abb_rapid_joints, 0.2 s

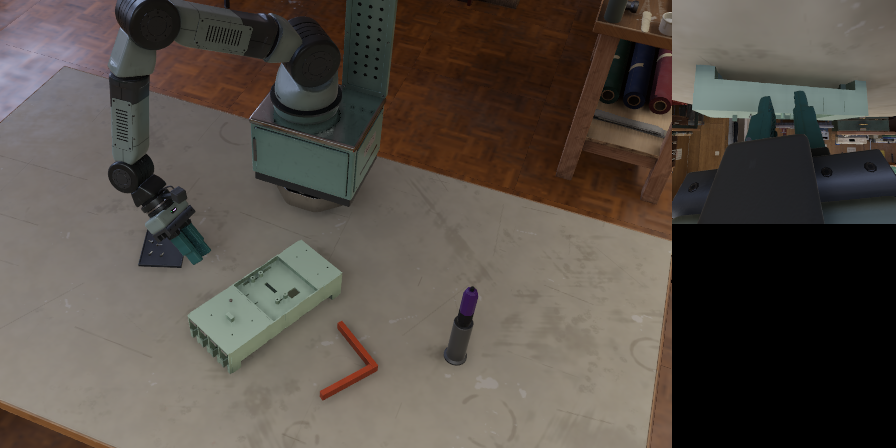R joints 43 58 10 111 49 46 8, 383 -112 82, 14 72 -68, -99 5 -15, 22. Camera 1345 531 1347, -66 -23 -72, -37 93 4
MoveAbsJ [43.3,58.3,10.5,111.2,49.4,45.9,7.8], vmax, fine, tool0;
g_MoveTo 22.1;

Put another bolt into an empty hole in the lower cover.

MoveAbsJ [39.4,54.5,4.0,113.4,41.6,39.6,6.0], vmax, fine, tool0;
